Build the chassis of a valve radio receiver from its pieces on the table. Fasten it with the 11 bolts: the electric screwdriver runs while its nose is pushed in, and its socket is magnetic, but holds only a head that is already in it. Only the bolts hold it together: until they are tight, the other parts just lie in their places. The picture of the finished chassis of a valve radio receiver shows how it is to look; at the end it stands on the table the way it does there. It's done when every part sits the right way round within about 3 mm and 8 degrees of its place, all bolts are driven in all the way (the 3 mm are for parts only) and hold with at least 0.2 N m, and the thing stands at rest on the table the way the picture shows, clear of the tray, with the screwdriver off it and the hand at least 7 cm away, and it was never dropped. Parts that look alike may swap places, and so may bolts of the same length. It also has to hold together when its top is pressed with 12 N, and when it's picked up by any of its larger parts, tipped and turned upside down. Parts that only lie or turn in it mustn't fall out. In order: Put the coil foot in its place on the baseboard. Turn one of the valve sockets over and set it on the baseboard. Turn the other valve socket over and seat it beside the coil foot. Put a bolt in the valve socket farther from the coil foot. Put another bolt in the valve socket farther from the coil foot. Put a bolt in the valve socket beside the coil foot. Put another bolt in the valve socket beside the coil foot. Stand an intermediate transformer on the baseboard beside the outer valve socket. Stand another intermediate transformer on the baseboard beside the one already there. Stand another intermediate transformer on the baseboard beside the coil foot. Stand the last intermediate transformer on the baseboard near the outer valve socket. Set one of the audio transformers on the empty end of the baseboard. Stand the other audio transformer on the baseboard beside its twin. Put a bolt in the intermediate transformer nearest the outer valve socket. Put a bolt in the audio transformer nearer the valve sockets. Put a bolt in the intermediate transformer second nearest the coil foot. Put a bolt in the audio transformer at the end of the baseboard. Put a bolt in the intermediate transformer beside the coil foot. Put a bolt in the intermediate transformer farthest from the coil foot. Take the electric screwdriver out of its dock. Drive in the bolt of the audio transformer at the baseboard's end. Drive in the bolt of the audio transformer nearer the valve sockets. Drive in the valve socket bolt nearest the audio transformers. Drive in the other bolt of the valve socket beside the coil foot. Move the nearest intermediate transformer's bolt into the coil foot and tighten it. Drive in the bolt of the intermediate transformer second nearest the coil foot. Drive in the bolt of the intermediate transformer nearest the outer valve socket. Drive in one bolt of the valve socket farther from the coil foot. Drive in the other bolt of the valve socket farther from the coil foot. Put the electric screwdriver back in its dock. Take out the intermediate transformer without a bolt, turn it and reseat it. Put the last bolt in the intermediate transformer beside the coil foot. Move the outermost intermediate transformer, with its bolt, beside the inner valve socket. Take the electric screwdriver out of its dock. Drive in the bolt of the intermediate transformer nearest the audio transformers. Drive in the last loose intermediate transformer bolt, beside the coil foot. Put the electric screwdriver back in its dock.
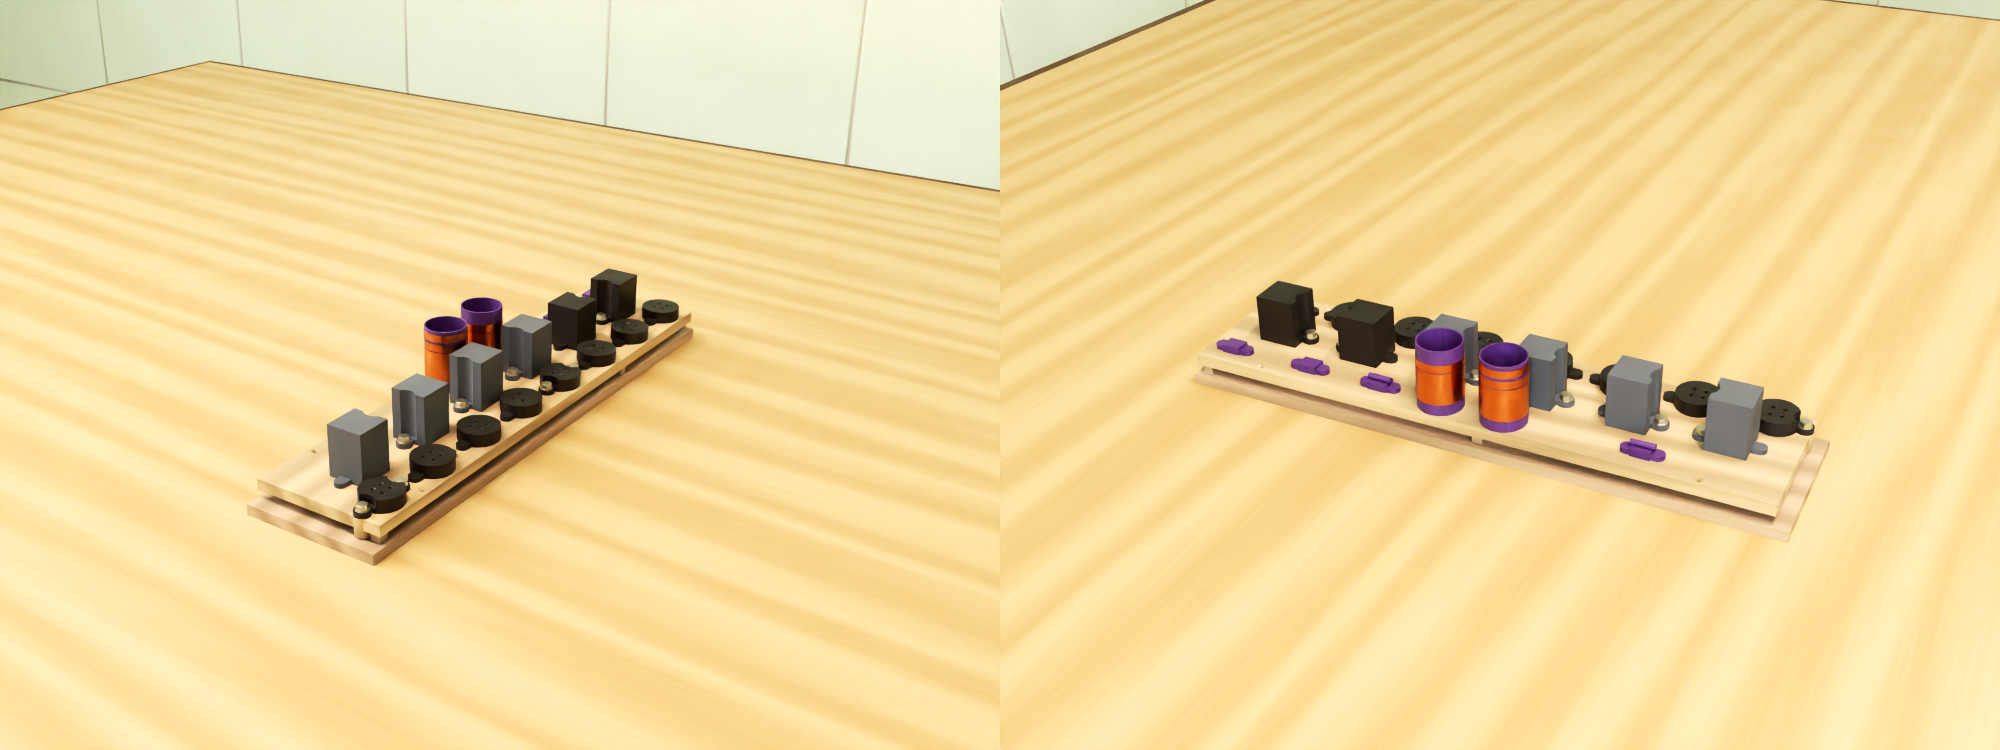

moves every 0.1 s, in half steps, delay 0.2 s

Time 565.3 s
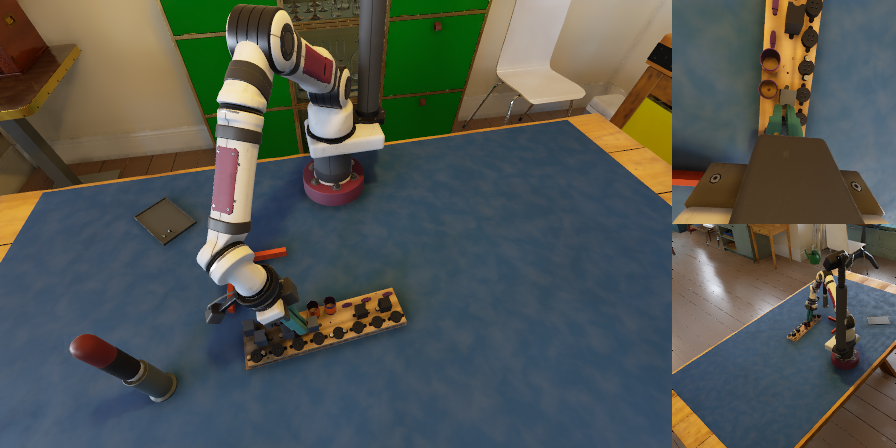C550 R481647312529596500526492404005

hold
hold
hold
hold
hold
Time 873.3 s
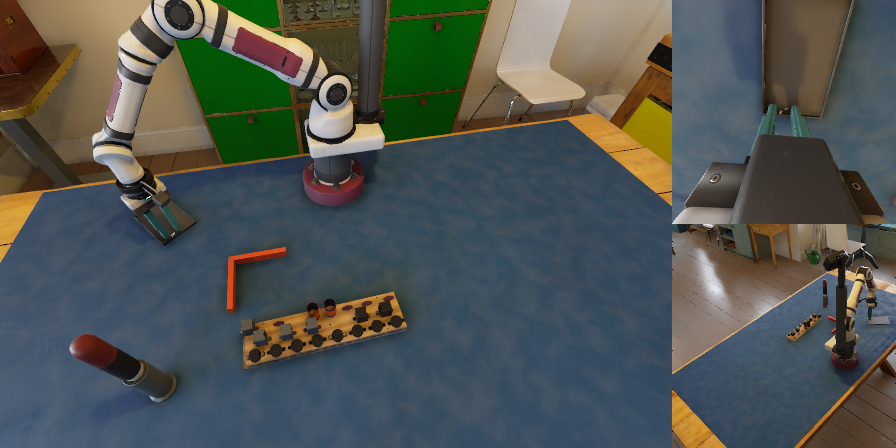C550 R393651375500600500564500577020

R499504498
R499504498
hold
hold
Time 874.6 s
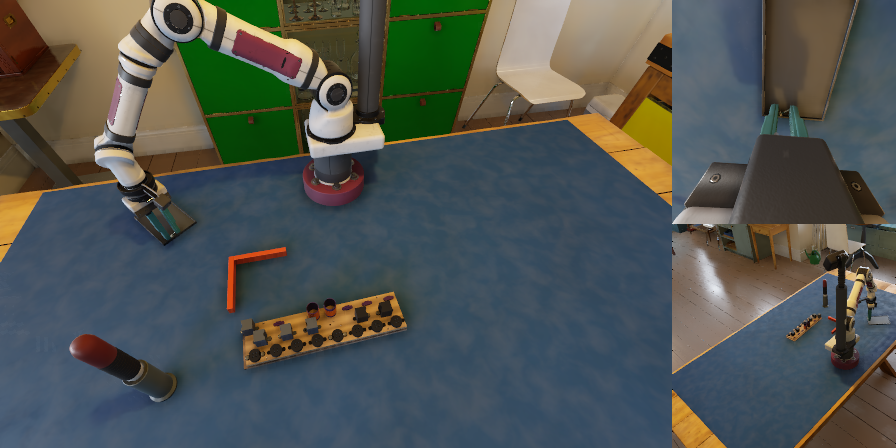C550 R393652375500600500564500577015

hold
R500500500500500500497
hold
hold
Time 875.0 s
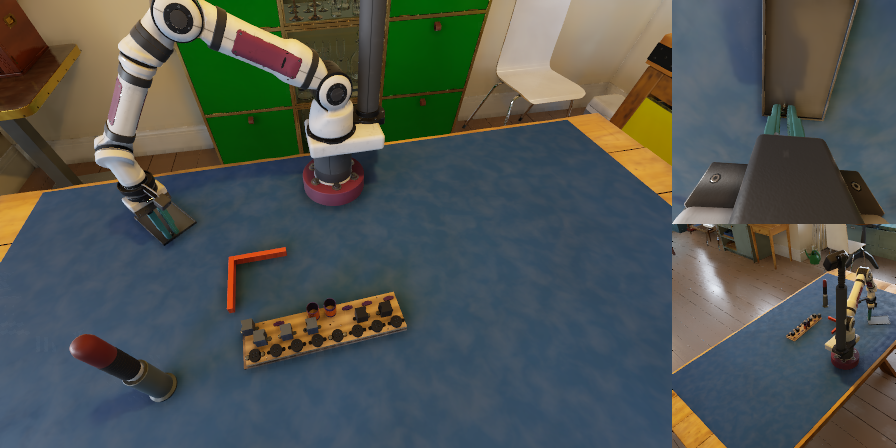C550 R393652375500600500564500577006

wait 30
R500486497
R501464492500498500500
R508458465500494500500
R514470429500490500500
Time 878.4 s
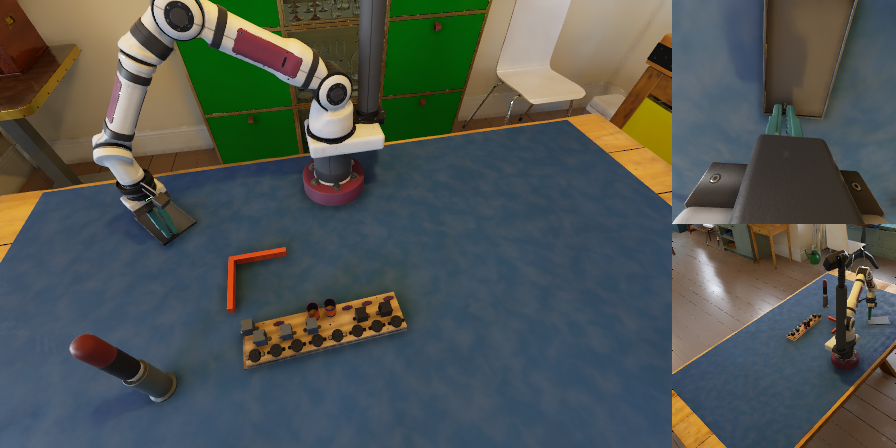C550 R393649374500600500564500577006

R520492405500486500500
R524512403499484498500
R520526421499488498500
R512534449497492500500
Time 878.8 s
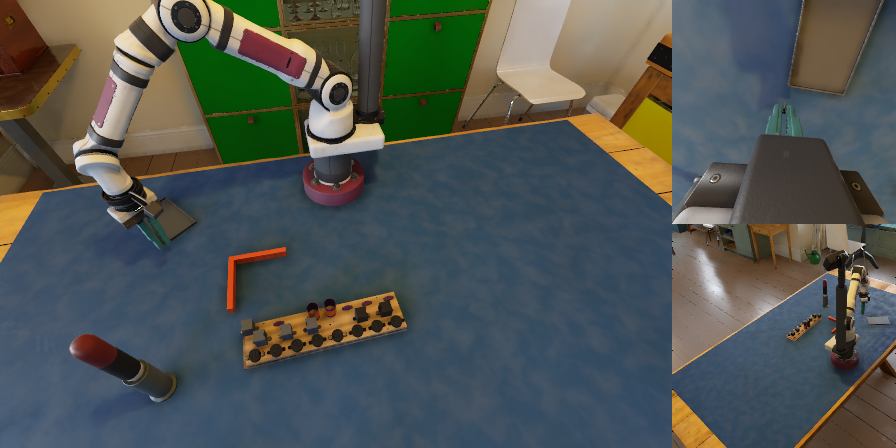C550 R397646356500600501556499583006

R504532473
R501524489
R500514497500500500500
R499506498
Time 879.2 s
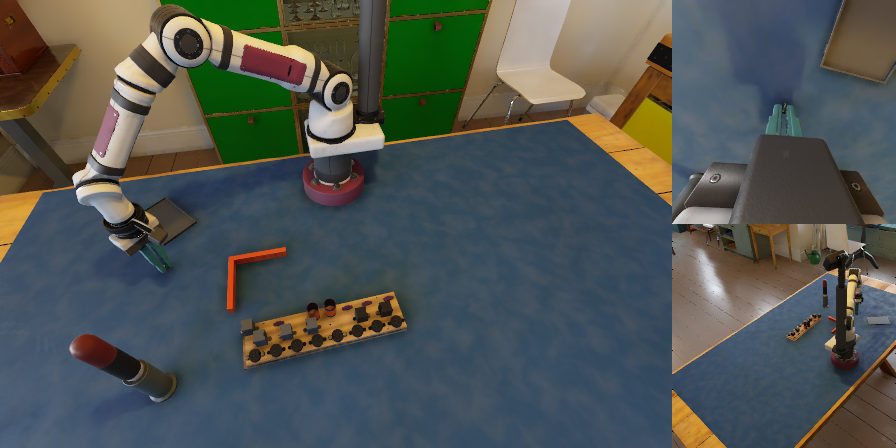C550 R399652349500600500553500585006

hold
hold
hold
hold
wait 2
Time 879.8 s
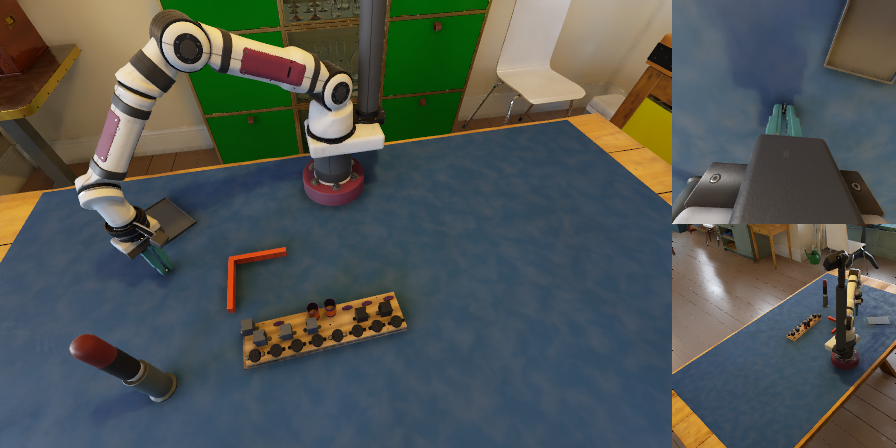C550 R399653349500600500553500585006

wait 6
R500500500500500500505
hold
hold
hold
R500492500500496500500
R500476500501492502500
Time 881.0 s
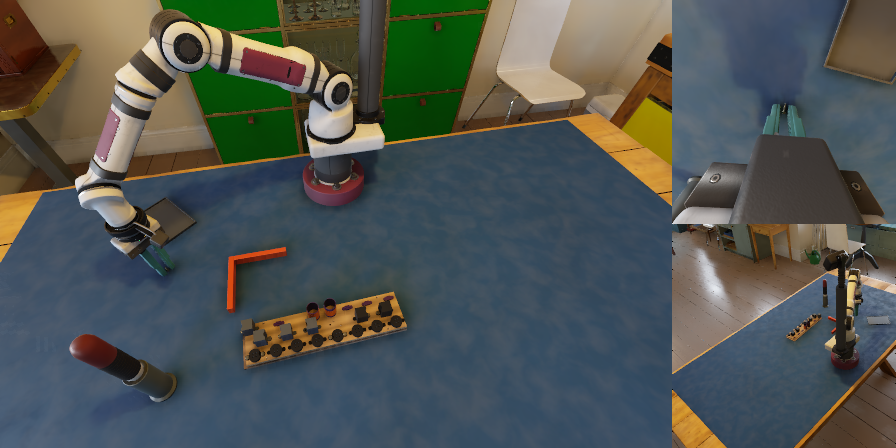C550 R399653349500600500553500585011

R503470500504484505500
R504478502508474504500
R505488503511468501500
R508492504511464501500
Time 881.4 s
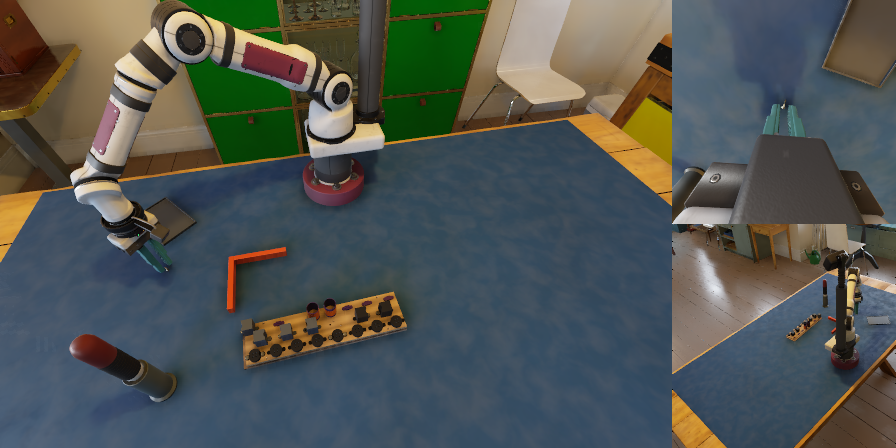C550 R399648349498600502545499589011

R509494505511464501500
R508494506513466500500
R507496505514466499500
R507498505514466499500
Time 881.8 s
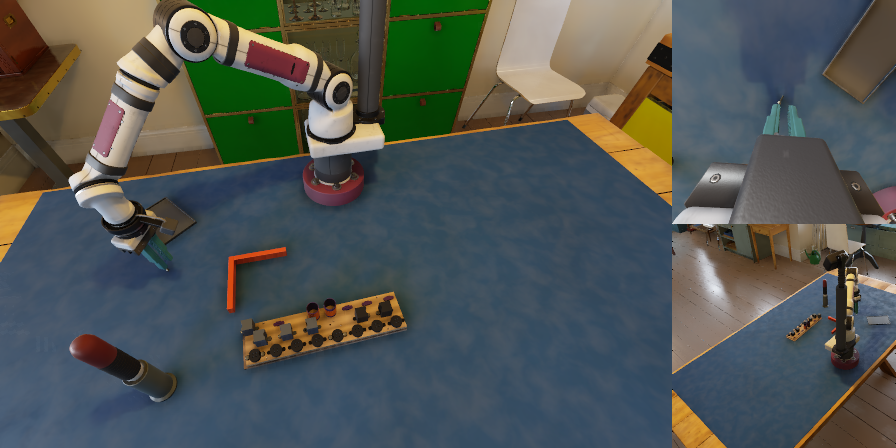C550 R401647350495599510520492598011

R507500505514466499500
R507498505514466499500
R507498505514466499500
R505498506514468499500
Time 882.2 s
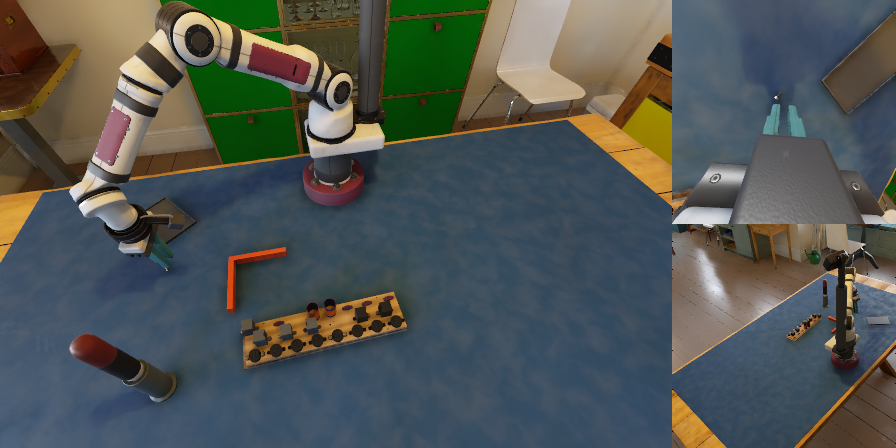C550 R402646351493598519495481598011

R505500506516468497500
R505500506516466497500
R505500506516466497500
R505500506516468497500
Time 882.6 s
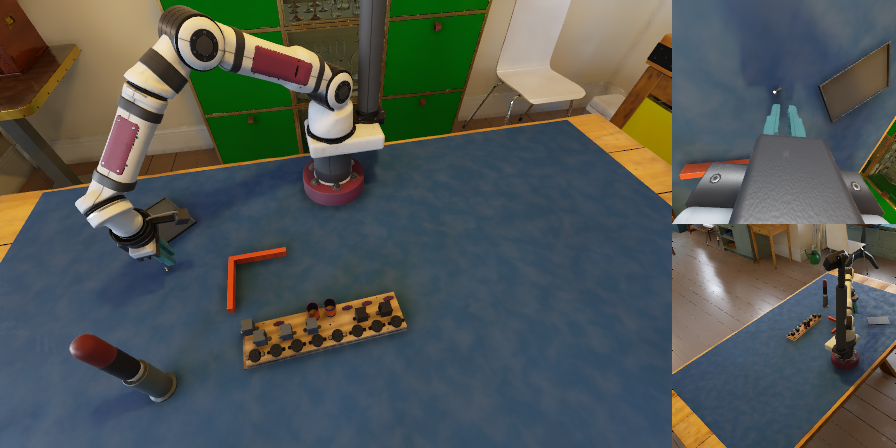C550 R403646352488596527470471591011

R504500505517468496500
R504500505517468496500
R502500506517468496500
R501498504517468496500
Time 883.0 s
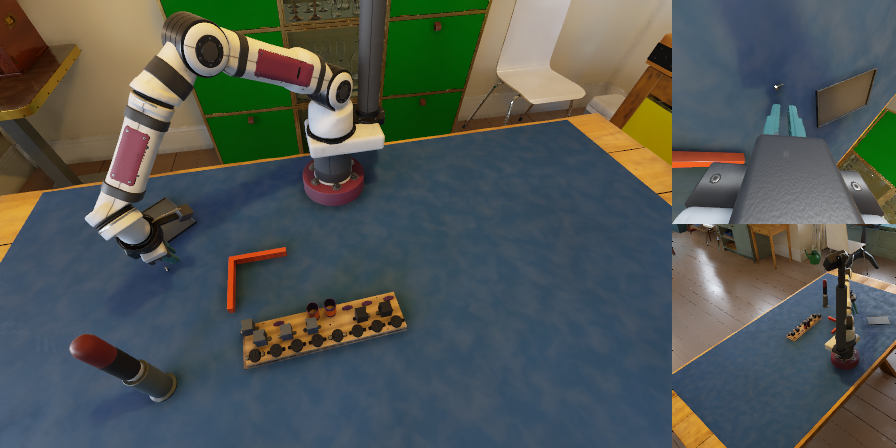C550 R404646353483592535448461576011

R503498503519468495500
R503500503519468495500
R503502503519470495500
R501502504519470495500
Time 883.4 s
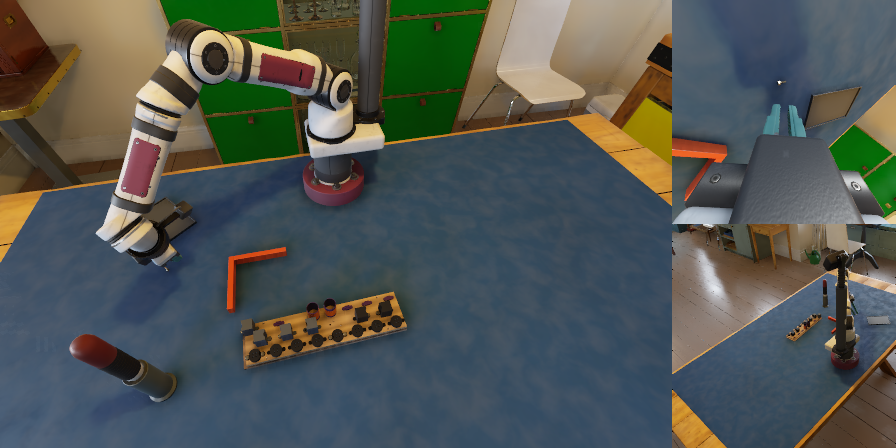C550 R405646354476587543429454553011

R500500503519470495500
R500500500519470495500
R500500500519470495500
R500500500522470495500
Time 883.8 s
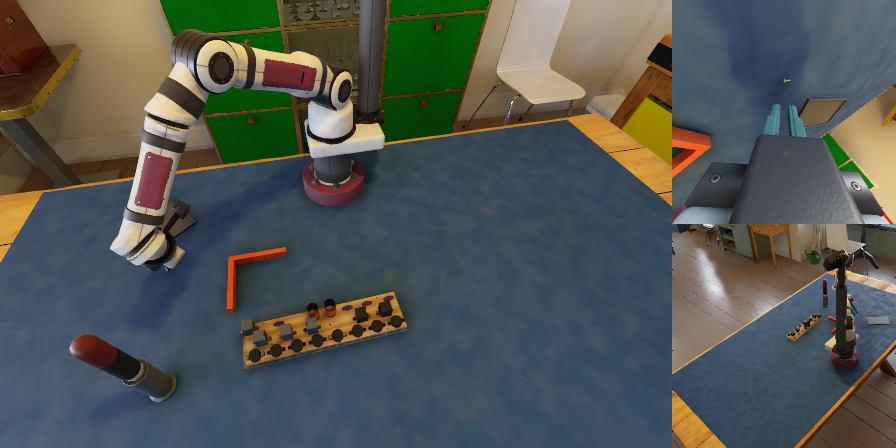C550 R405646355470582548418452532011

R499500498522470495500
R499500498522470495500
R499500496522470495500
R497500497522472495500
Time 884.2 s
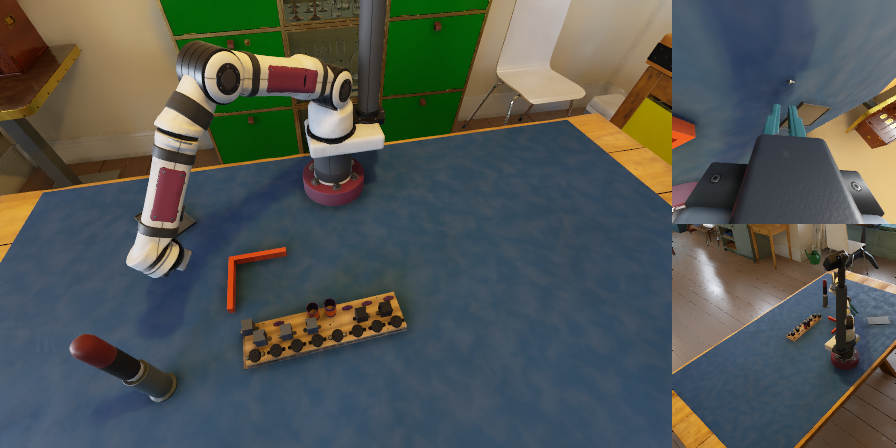C550 R405646355461575554412453501011

R499498496522472495500
R499498496522472495500
R498500494523472494500
R498500491523472494500
